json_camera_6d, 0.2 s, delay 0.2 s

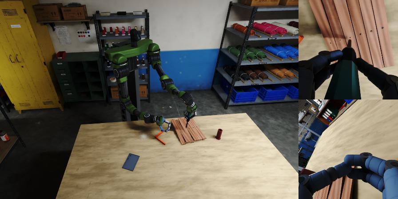R 176 274 1546, 64 66 -40, -68 73 12, 0, tips 0 -4 129, 12 3 130, -12 4 130. L 359 160 1576, -6 74 67, 99 14 -5, 18, tips 0 18 144, 12 -17 146, -12 -17 146. Base. Camera 2000, -1 -82 -57
{"right": {"position": [0.176, 0.274, 1.546], "rotation": [-0.370, -0.196, -0.908, -0.676, 0.727, 0.119], "gripper": 0.000, "thumb": [0.000, -0.004, 0.129], "index": [0.012, 0.003, 0.130], "middle": [-0.012, 0.004, 0.130]}, "left": {"position": [0.359, 0.160, 1.576], "rotation": [0.130, -0.659, 0.741, 0.989, 0.135, -0.054], "gripper": 0.018, "thumb": [0.000, 0.018, 0.144], "index": [0.012, -0.017, 0.146], "middle": [-0.012, -0.017, 0.146]}, "base": [0.000, 0.000, 0.000]}

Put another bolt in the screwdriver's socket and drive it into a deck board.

{"right": {"position": [0.175, 0.274, 1.545], "rotation": [-0.371, -0.196, -0.908, -0.676, 0.727, 0.119], "gripper": 0.000, "thumb": [0.000, -0.003, 0.128], "index": [0.012, 0.003, 0.130], "middle": [-0.012, 0.003, 0.130]}, "left": {"position": [0.359, 0.161, 1.577], "rotation": [0.131, -0.661, 0.739, 0.989, 0.134, -0.055], "gripper": 0.003, "thumb": [0.000, -0.005, 0.134], "index": [0.012, 0.003, 0.138], "middle": [-0.012, 0.001, 0.139]}, "base": [0.000, 0.000, 0.000]}
